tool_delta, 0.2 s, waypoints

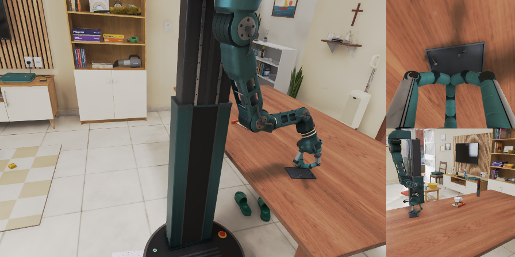R 544 606 923, 0 100 0, -83 0 55, 2, tips 0 -10 135, 7 4 134, -8 5 134. Base. Camera 627, 3 44 90, 100 -8 0

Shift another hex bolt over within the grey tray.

R492495506500500498498t500503498i497499498m504497496 B500500500
